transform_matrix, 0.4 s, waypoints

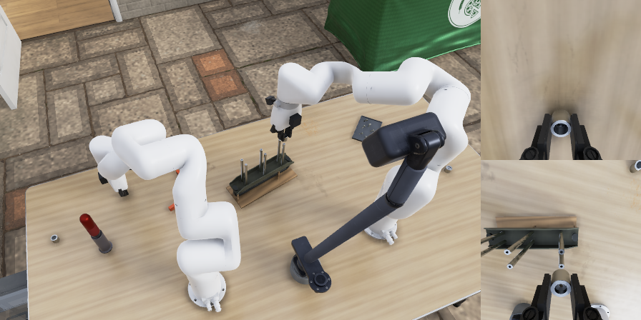R 394 -86 259, 0 0 -100, 22 -98 0, 23. L 532 523 38, 0 0 -100, -100 0 0, 23. Camera -383 346 1256, 57 -19 -80, -35 -94 -2
right matrix: 0.976 0.218 -0.001 0.394 0.218 -0.976 -0.001 -0.086 -0.001 0.001 -1.000 0.259; gripper: 0.023
left matrix: 0.002 -1.000 0.001 0.532 -1.000 -0.002 0.002 0.523 -0.002 -0.001 -1.000 0.038; gripper: 0.023

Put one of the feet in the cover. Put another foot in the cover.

right matrix: 0.977 0.215 0.001 0.394 0.215 -0.977 0.000 -0.087 0.001 0.000 -1.000 0.255; gripper: 0.000
left matrix: 0.001 -1.000 0.000 0.533 -1.000 -0.001 0.001 0.523 -0.001 0.000 -1.000 0.038; gripper: 0.000
